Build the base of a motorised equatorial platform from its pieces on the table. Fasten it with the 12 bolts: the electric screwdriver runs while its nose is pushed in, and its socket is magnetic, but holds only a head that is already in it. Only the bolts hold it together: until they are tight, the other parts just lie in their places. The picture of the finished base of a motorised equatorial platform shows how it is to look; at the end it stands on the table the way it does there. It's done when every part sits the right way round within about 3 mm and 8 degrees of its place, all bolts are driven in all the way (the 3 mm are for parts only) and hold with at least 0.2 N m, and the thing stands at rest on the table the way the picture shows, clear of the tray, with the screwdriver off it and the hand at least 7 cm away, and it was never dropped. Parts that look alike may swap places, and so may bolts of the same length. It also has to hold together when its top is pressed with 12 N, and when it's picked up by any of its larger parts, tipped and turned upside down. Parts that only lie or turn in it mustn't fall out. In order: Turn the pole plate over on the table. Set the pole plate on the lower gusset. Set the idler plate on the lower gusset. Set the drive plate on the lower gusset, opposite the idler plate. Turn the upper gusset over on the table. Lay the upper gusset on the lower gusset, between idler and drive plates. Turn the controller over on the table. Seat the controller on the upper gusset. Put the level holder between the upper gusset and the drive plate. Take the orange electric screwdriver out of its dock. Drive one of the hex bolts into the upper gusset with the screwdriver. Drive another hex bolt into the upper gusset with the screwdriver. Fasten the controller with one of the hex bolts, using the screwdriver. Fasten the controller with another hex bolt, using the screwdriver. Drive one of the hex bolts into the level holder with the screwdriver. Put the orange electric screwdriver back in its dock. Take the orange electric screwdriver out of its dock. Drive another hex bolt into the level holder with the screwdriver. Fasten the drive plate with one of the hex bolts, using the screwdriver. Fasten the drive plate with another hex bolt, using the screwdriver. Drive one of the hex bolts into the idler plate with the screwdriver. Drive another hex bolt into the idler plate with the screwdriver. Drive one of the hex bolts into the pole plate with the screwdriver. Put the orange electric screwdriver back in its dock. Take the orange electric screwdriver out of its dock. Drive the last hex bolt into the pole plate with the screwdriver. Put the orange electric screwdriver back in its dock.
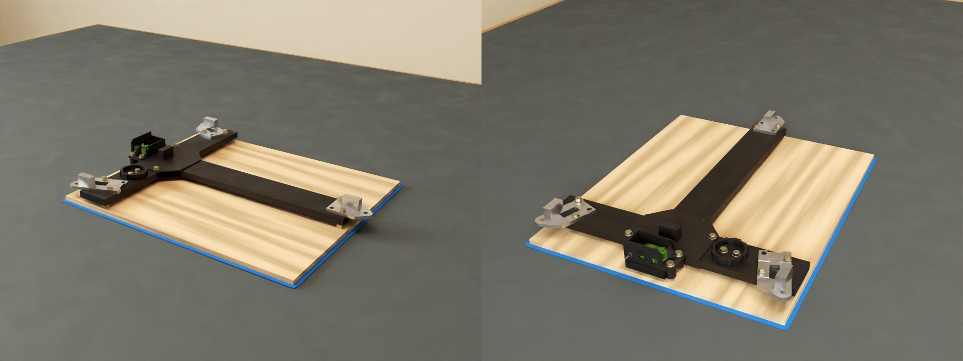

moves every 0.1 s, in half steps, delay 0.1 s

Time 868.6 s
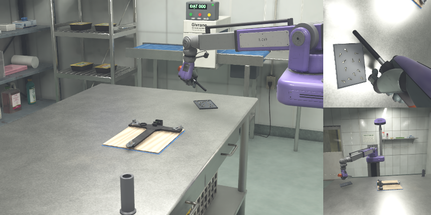C516 R543635822532577554446562443000t536565602i519531573m506529574r492525570l480527570e555575793

hold
Rm499500499r499503483
hold
hold
hold
hold
Rr500503483
Rm501500499
Ri501498494
hold
hold
hold
hold
hold
hold
Rt499504497
hold
hold
Ri500498494
hold
hold
hold
Rm499499499l503501475
Rt498503499
hold
hold
Rm500500499r500503484l502501475
hold
hold
Rm501501499
hold
hold
Rl502500476
Rr499503484
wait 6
Rr500503483
hold
Rm500499499
hold
hold
hold
hold
Ri501499494
Rm499500499
hold
hold
Rt499503498m500501499
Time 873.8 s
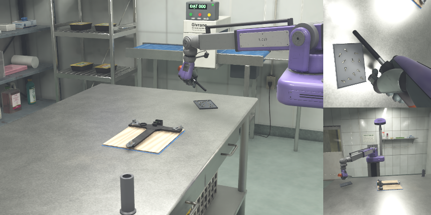C516 R543634822532577555446562443000t536565602i519532573m505529574r492525570l480527570e555575793

hold
hold
hold
Rt498503498m501500499
Ri500498494
hold
hold
Rl502501475
hold
hold
hold
Rm500499499
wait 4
Rt499502499
hold
hold
Rm499500498
hold
R503500505498500505500
R504508518497502512500
R509516529497506521500
R512520539496508529500m501500499
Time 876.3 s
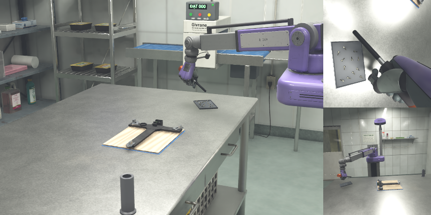C516 R544636825528580553442558443000t536565601i519532573m505529574r492525570l480527570e557575795

R516524543495508531500
R518528547494506534500
R518530547495506536500i501497494m500501499
R517530545495508536500t498503499
R516530539495508531500
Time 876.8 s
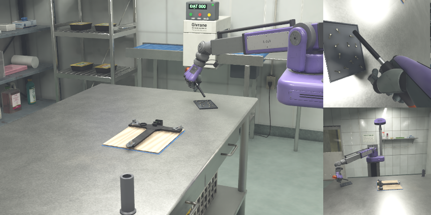C516 R547645837507587548424536446000t536565602i519531574m506529574r492525570l480527570e572583807

R514524533497506526500
R510522526500504518500i501498494
R505522515500502509500m500500499
R501518506
hold
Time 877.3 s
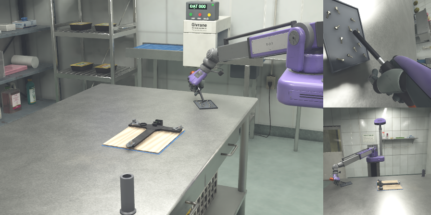C516 R548652844495589546417522449000t536565602i519531574m506529574r492525570l480527570e582593816

hold
hold
R502496499i500499494m500499499
hold
hold
Rr500503482
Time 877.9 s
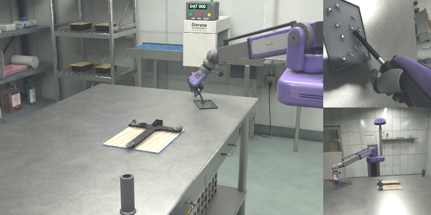C516 R548653844495589546417522449000t536565602i519531573m505528574r492525570l480527570e582595816

Rt499504498
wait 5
Rm500500498
hold
hold
Ri501499495m500501499
hold
hold
hold
Rm500500499
hold
hold
Rt498503498
Ri500498495r499503482
Rm500499499
Rt498503498
hold
hold
hold
hold
Ri501498495
Rr500503482
hold
hold
Rt498502499m500500499
hold
hold
hold
Rm501501498
hold
hold
Rm500500499
hold
hold
hold
Rt499503499
Rm499500499
Rl503501475
hold
hold
Rt498503498
Ri500499494l502501475
hold
hold
Rt499503498
Rm501499499
hold
hold
hold
Ri501498495m500500499
hold
hold
hold
Rl502500476
hold
Rm500501499
hold
hold
Rt498503499i500499495
hold
hold
hold
Rm499500498
R501496497500502496500
R502498499503506488500
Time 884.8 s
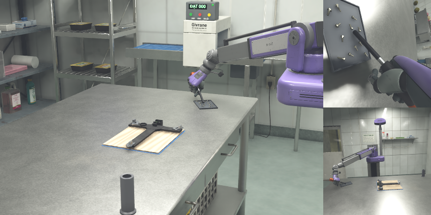C516 R548653844495589546417522449000t536565602i519531573m505529574r492525570l480527570e582595816

R504498500503510479500
R509498500503512474500
R510498498504514471500l503501475
R508498498505514469500m501499499
R508498498506516466500
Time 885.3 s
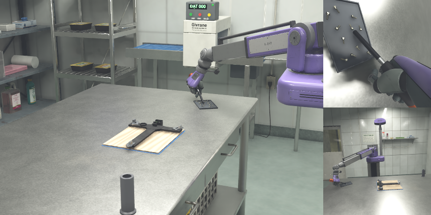C516 R551654845519586548419541458000t536565602i519532573m505529574r492525570l480527570e575592814

R508498498507516468500
R511496499505516469500t498503498l502501476
R510494498505514469500
R508494498505512473500i501498495m500500499
R507494497505512478500
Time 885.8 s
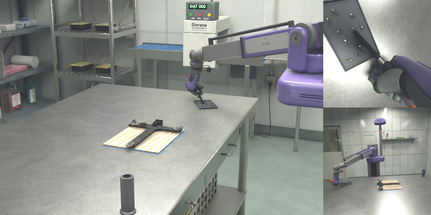C516 R555654845549573548430565471000t535565602i519531573m506528574r492525570l480527570e562592812

R507496497502508486500
R504502494501502493500
R500502487
R497500479500496500500
R494498474501492502500t499503498m500501499
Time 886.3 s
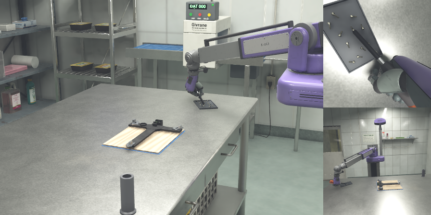C516 R556654843558567547436572475000t535565602i519531573m506528574r492525570l480527570e557594810

R495498471501490502500
R495498471501490502500
R495496471501490502500
R497496470500490500500i501499496
R497498470500490500500
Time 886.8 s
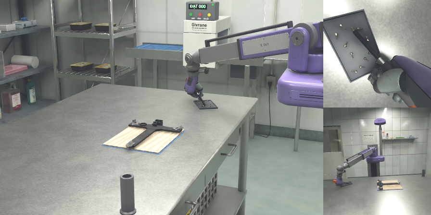C516 R554654836553568551438572469000t536565601i519531573m506529574r492525570l480527570e557593803

R495498471501490502500
R494498474501488502500
R490498478501484502500t498503499
R481498487501480502500m499500499
R475498490500478500500
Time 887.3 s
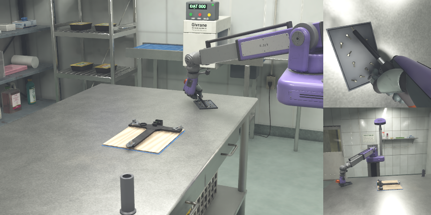C516 R551654830546568558442572461000t536565602i519531574m506529574r492525570l480527570e557593795

R474498488500476500500m500499499
R478498486501476502500
R481496487501476502500
R481498487501478502500
R480498485501478502500i500499496
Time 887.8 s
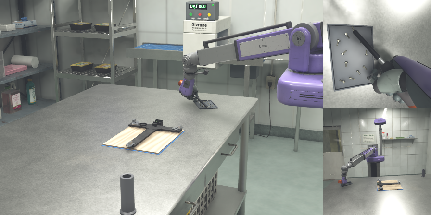C516 R544654827532568566453572449000t536565602i519531574m505528574r492525570l480527570e554593792

R482498482501476502500
R484496481501476502500m500500499
R486496480501476502500
R486496480499478503500
R486496480499478503500
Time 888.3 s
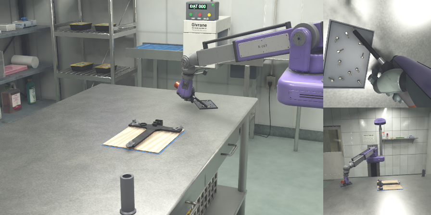C516 R539654823517568572465572440000t536565602i519531573m505528574r492525570l480527570e552593787

R488496479501476502500
R490498478501476502500
R492498477499476503500m500501499
R493498477499478503500
R496498478501478502500
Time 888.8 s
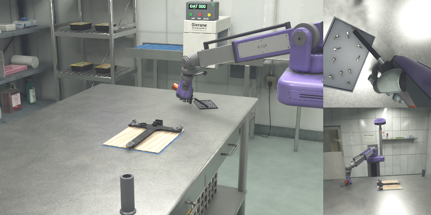C516 R535654817500568573478572434000t536565602i519531573m505529574r492525570l480527570e553593782

R503498483501482502500
R512498492498490501500t499504498
R521498499
R528498502
R528496502501500502500m500500499
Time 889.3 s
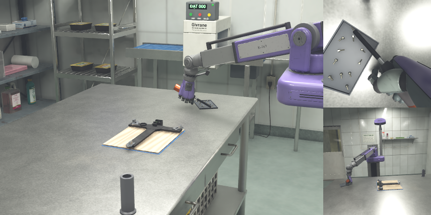C516 R537654814493568573486571431000t536565602i519531573m505529574r492525570l480527570e556593779

R521496501
R513498500
hold
R500496500
R496496502m500499499
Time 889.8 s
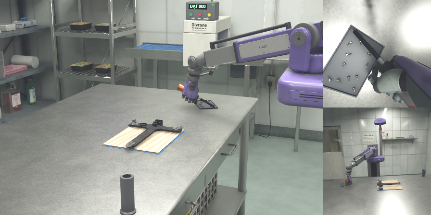C516 R541654815493568573486572432000t536565602i519531573m505529574r492525570l480527570e560593779

R496494500t498504497
R496492500i501499496
R496492500
hold
hold
